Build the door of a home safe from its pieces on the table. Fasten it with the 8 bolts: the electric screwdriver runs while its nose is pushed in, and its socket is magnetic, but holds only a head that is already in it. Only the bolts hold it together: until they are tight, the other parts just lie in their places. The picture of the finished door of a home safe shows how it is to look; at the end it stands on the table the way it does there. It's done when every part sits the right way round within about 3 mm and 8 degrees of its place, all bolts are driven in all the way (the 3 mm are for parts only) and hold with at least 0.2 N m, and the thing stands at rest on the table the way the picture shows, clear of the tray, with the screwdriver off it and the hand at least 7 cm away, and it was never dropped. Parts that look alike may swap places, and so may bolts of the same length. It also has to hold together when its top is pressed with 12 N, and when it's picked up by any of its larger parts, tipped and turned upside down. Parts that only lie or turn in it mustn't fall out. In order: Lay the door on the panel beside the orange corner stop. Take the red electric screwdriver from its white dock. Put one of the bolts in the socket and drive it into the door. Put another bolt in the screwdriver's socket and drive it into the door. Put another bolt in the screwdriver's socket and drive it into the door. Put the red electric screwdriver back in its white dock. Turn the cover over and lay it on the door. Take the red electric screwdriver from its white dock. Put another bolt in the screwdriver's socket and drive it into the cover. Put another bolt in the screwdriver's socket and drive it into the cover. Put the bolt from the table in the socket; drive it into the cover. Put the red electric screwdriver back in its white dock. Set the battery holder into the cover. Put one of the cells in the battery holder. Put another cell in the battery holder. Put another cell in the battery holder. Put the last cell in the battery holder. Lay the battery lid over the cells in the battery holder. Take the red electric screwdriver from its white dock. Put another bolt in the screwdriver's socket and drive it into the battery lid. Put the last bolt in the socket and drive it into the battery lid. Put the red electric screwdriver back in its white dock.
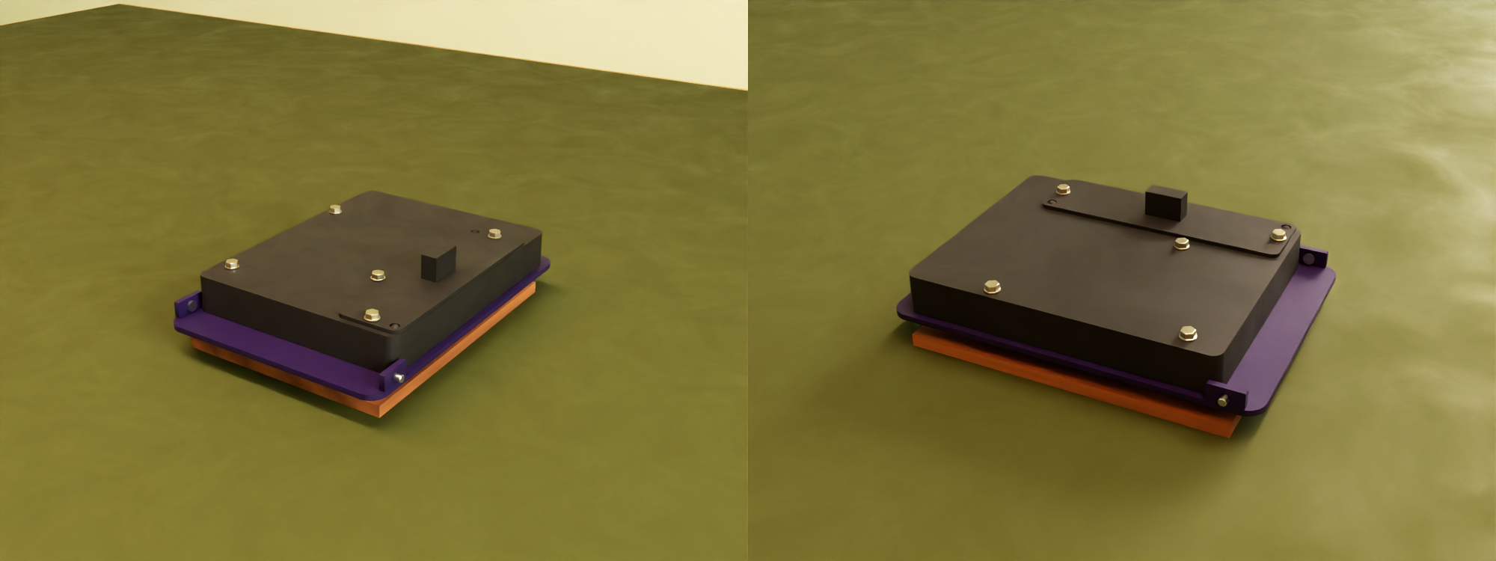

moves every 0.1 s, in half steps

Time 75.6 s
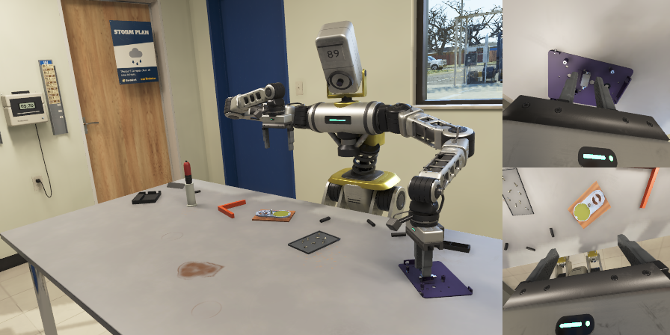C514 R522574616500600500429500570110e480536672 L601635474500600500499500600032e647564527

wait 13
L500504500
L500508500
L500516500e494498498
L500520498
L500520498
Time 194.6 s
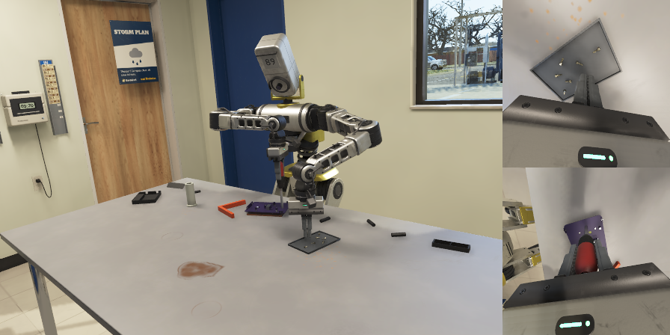C514 R522605622500600500462500408030e463547664 L537636546500600500401500514002e597561580

R500498500
R500496500500496500500
R500498500500494500500
R500496500500494500500
R500492500
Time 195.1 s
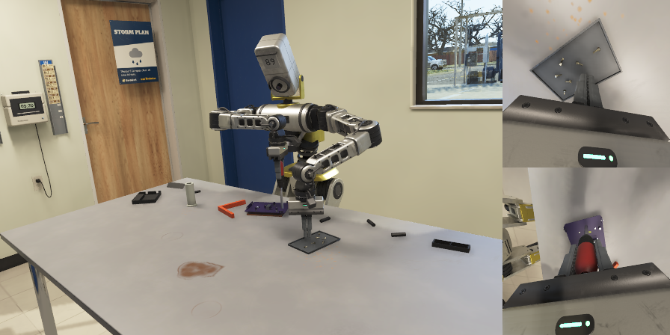C514 R522604622500600500465500406030e463547664 L537636546500600500401500515002e597561580

R500488500
R500488500
hold
hold
L500500500
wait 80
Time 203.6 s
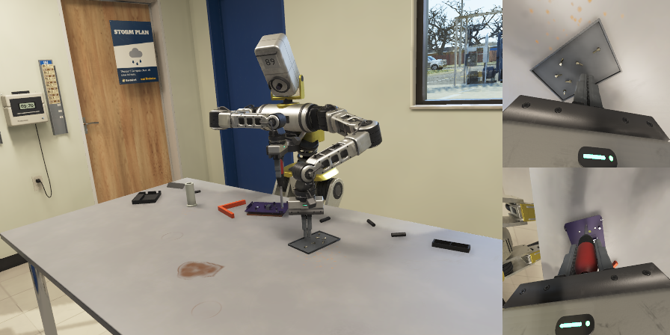C514 R522603622500600500465500406030e463546664 L537636546500600500401500514002e597561580

R502492500 L496496502500498502500
R502482500 L492490508502494504500
R494470498498500498500 L479482521508486508500
R482460495496500496500 L464478536515478511500
R464454492494502492500 L445474555521468515500
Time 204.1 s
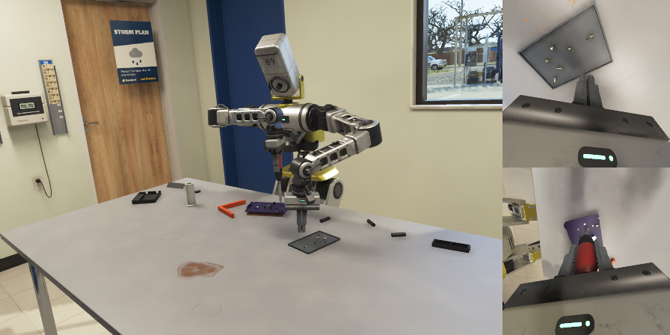C514 R519596621502600498465499406030e462544665 L531632552493600507400493501002e598561580

R447452486491502488500 L431474569527460521500
R431456481487502485500 L422472578533456522500e494500498
R419462478485500481500e432502553 L418472580537454522500
R411466478485500479500 L418472580539452520500
R407468476483502479500 L420474582541454518500
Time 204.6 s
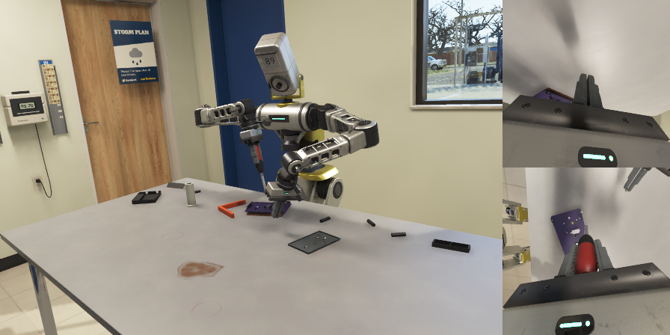C514 R499585616519597486464493407030e446544677 L510625572467590529412481456002e595561580

R409468476483502481500 L422474582545456516500
R409466476483502481500 L420470578547458514500
R415468478483502481500 L427472571545464512500
R423472480485502481500 L439478561538470508500
R441484481489502484500 L454482544530478507500
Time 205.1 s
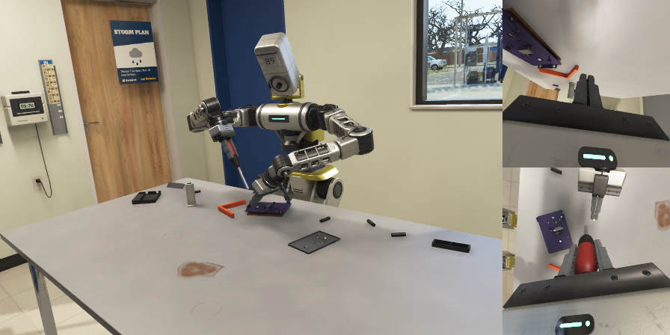C514 R477578609535589472460487409030e435549690 L491618591446571545433497426002e591566580

R461498482491502488500 L469486529520484505500
R481510485494500494500 L485492515510492504500
R495516488
R504516492e502502498 L498500500500500500500
R506512494
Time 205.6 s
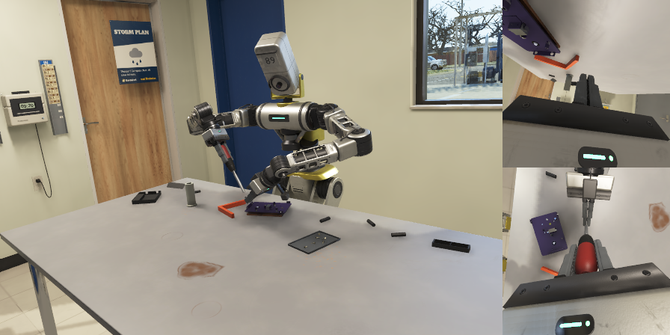C514 R473581606538587469459485410030e435553691 L488617594442567547437501422002e590567580

R504506498500500498500
L502502500
hold
hold
hold
hold
R500498500
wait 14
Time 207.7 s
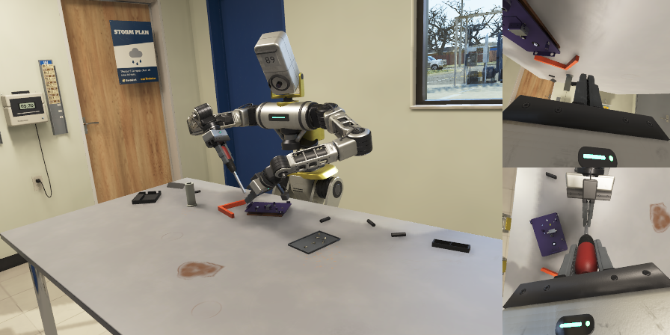C514 R474582606539587469459486410030e435553690 L488617594442567547437500422002e590567580

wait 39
R498504500
R496512500
R498516498
R502512496
R504508496 L500498500
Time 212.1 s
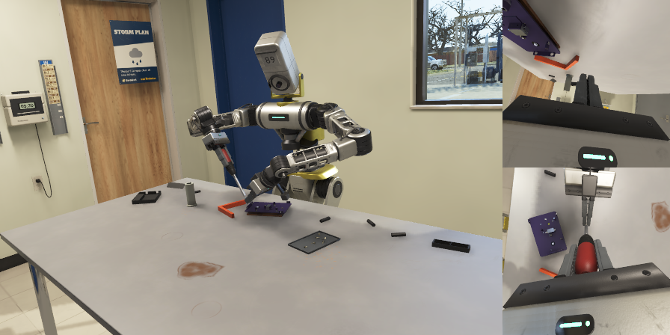C514 R473584605539586469459486410030e435554690 L488617594442567547437500422002e590567580

R502506498
hold
R502502500
R502502500506514496500
R502502500513534487500
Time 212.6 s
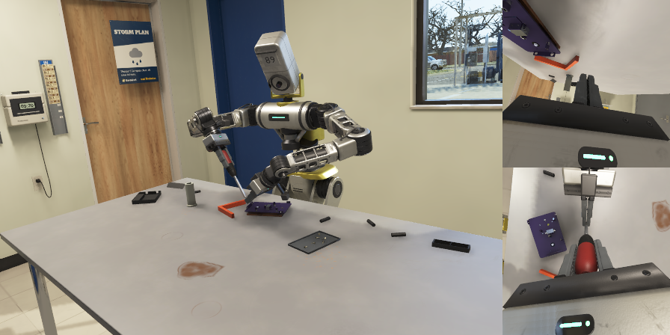C514 R474585605539587468456488411030e435555690 L488617594442567547437501422002e590567580

R500502500519546483500
R500500500521550481500
R500500498523550483500
R500500498521548483500e500490498
R500502498521548483500
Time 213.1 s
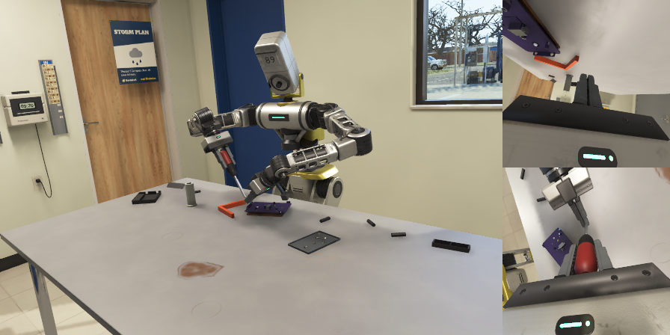C514 R474585605539586469422513439030e435554690 L488617594442567547437500422002e590567580

R498502500521550483500
R500500500521550483500
R500500500521550483500
R500500500523550483500
R500500500523548483500
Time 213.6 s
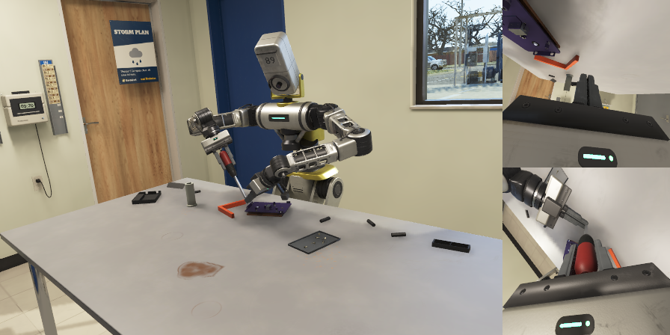C514 R474586605539586468408536484030e435553690 L488617594442567547437500422001e590567580

R500500502521548483500e498488502
R500498502521548483500
R500498500515534487500
R500502498508516496500
hold
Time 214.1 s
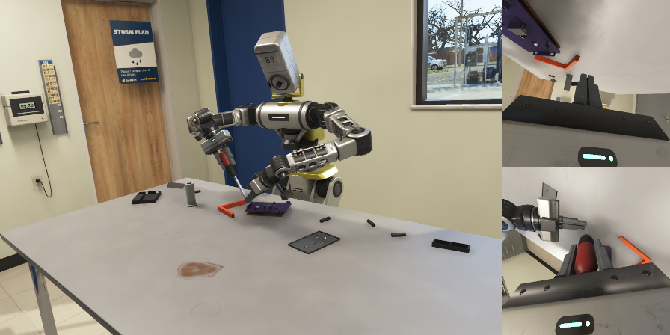C514 R474586605539587469414546520030e435552691 L488617594442567547437500422001e589567580

hold
hold
hold
hold
R500500500500500500500
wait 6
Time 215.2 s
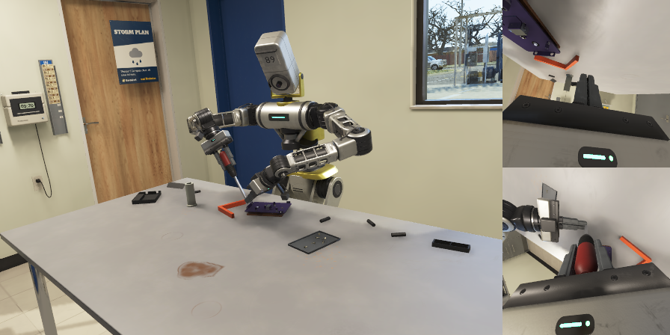C514 R474586605539586469414546520030e435552691 L488617594442567547437500422001e589566580

hold
hold
hold
hold
hold
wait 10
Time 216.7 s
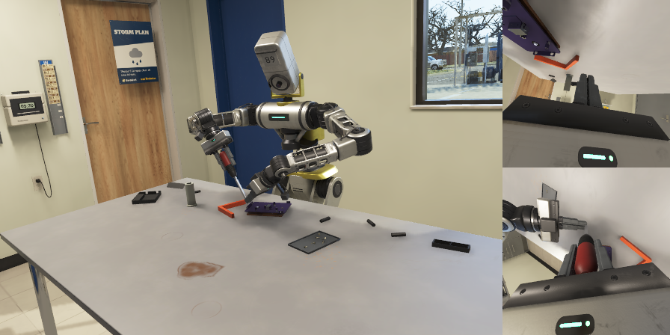C514 R474586605539586469414546520030e435552691 L488617594442567547437500422001e589566580

hold
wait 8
L500502500500500500514
L500502500500500500508
hold
hold
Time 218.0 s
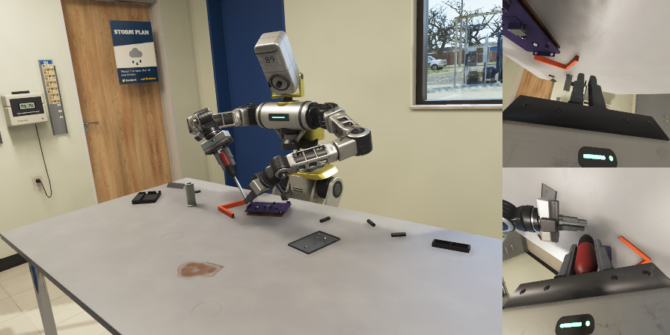C514 R474586605539587469414546520030e435552691 L488617594442567547437500422010e589567580

hold
R500496502
R498494504 L502498500
R498488508500500502500 L506496496
R501486514502500504500 L510494490
R507490528506500508500 L519494479494506500500
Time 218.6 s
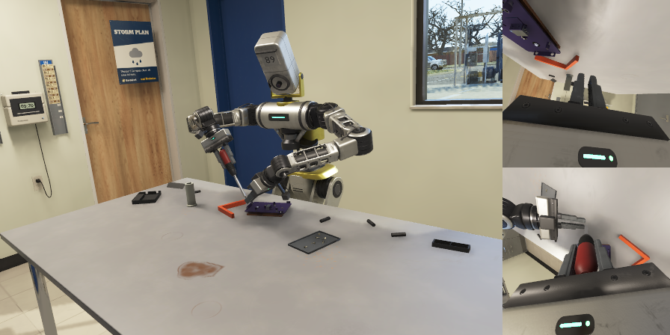C514 R474584606538587469413545521030e434551691 L489616593442567547437500422010e590566580

R516496541513500513500 L531498469486514501504
R531506557517500521500 L542502456474524503500
R543516568521500525500 L548506446464532504500
R552522576523500529500e510466490 L551510436456542502500
R554524576523500529500 L553516433452548500500
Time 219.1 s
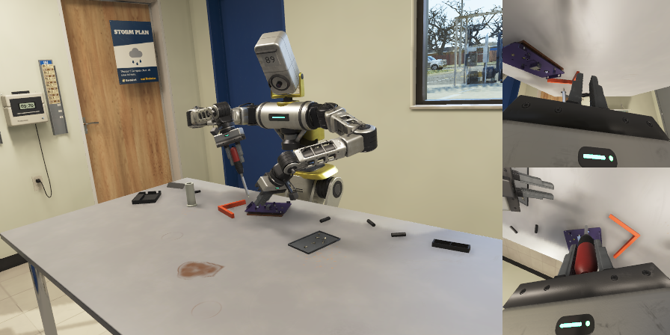C514 R483587622519597484406523526030e435544691 L500617580452577541421481442014e594564580

R549528568523500527500 L555520431452554500500
R541530558519500523500 L555520431454556498500e502484498
R530532543515500515500 L555520429456558496500
R519534527508500510500 L557518429460560494504
R511532514504500506500 L557518429462560492500
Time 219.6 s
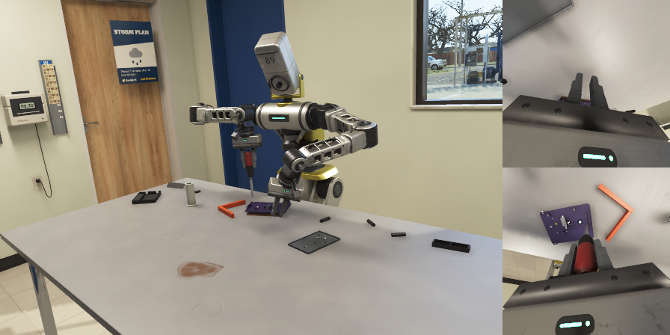C514 R492596636500600499404501528030e439541685 L515622562471592526405470500018e594561580

R504526504 L557518429463562490500
R500518500 L557518431467564488500
R500512500 L555518431469564485500
L551520436473560485500e490492498
R500500500 L545524442477552485503
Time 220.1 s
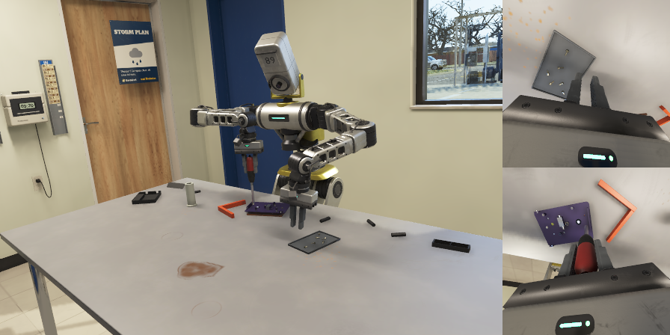C514 R493601636499600500404499528030e439543685 L530627544492599508420489558018e593560580

L534530456483540487500
L525534471490528490497
L511532483494514496500
L504530494
L500524500
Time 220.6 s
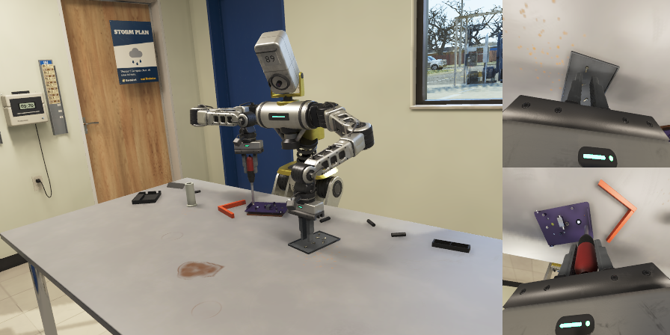C514 R492601636499600499404500528030e439543685 L535635536500600500434500575016e591562579

L500514500500500500500
L500506500
hold
hold
hold
hold
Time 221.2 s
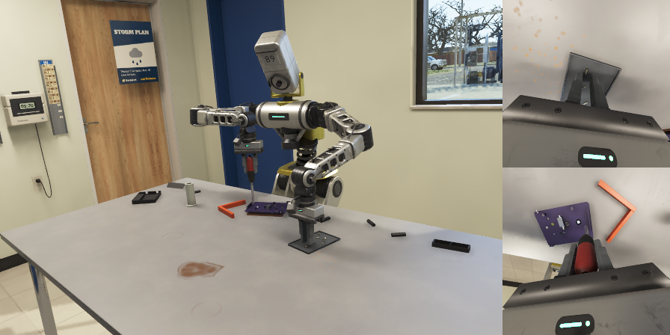C514 R492601636499600499404500528030e439543685 L535637537500600500434500575016e590563580

hold
hold
hold
hold
hold
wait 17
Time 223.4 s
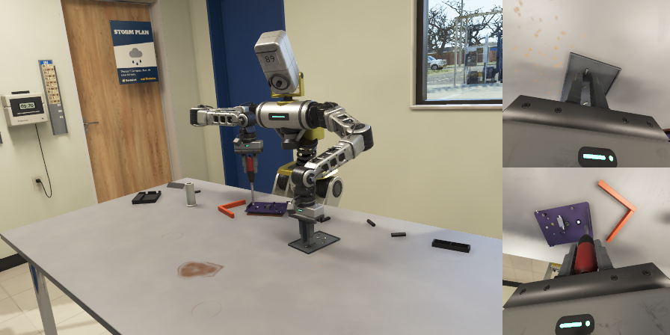C514 R492601636499600499404500528030e439543685 L535637537500600500434500575016e590563580

hold
hold
hold
hold
hold
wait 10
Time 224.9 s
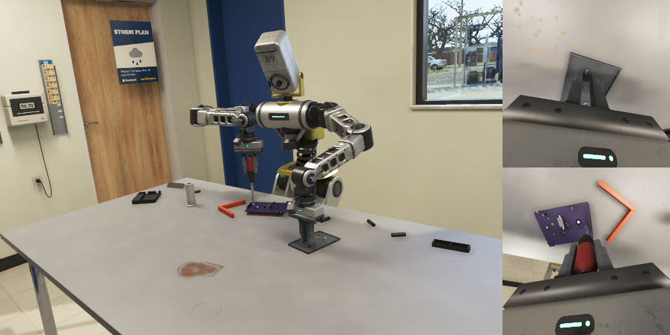C514 R492601636499600499404500528030e439543685 L535637537500600500434500575016e590563580

hold
hold
hold
hold
hold
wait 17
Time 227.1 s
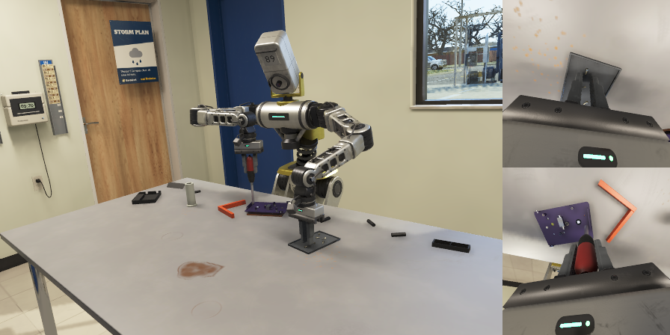C514 R492601636499600499404500528030e439543685 L535637537500600500434500575016e590563580

hold
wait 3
L500500500500502500494
R502502500 L502504498
R502504502 L502508498500504500500
R502506502 L502508498
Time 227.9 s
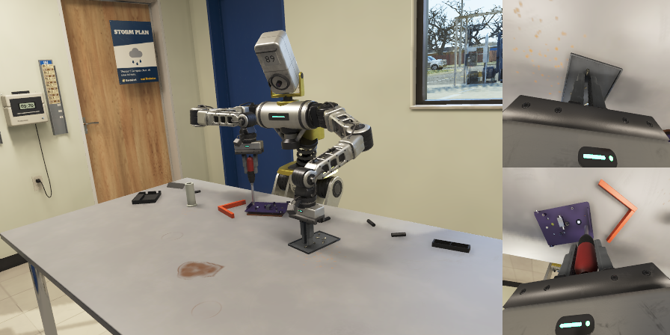C514 R493601636499600499404500528030e439543684 L536638536500600500435500576009e590564580

L500508500
R500502500 L500510500
L500510500
R500500500 L500506500
L498504500
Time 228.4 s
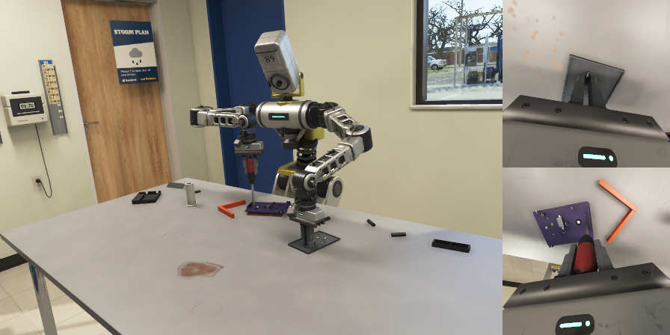C514 R493602636499600499404500528030e439544684 L536640536500600500436500577009e589564580

hold
L500502500
hold
R498498500
R500500500
hold
R500502500
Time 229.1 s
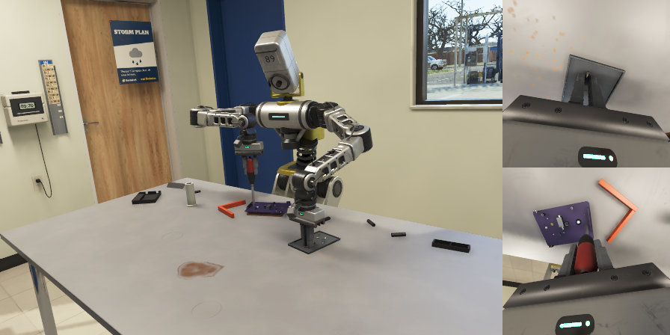C514 R493602636499600499404500528030e439544684 L536640536500600500436500577009e589565580

R500502500
R500502500
hold
hold
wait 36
L500502500500500500491
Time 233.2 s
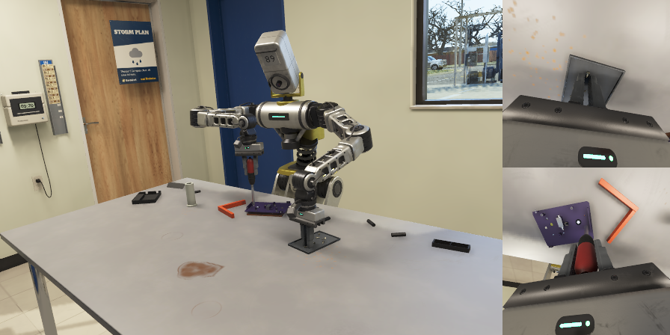C514 R493603637499600499404500528030e439544685 L536640536500600500436500577009e589565580

R500502500
R500506500
R500508500
R500510500
R500512500
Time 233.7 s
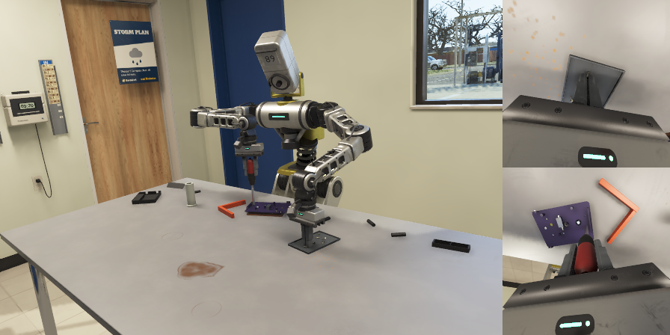C514 R493604637499600499404500528030e439545684 L536640536500600500436500577002e589565580

R500512500
hold
L500500500
L500496500
L500490500
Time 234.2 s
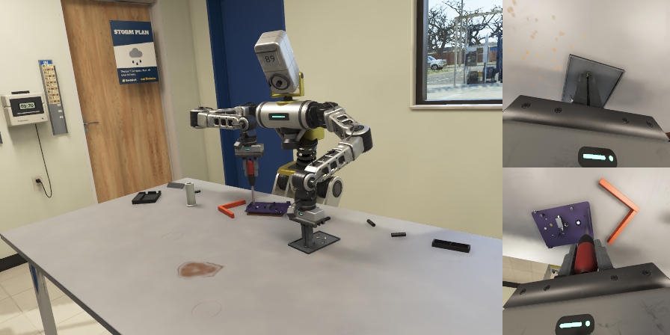C514 R493604636499600499404499528030e439545684 L536640536500600500436500577002e589564580

L498484498
R500510500 L498482498
L500484500
L500488500
L500494500
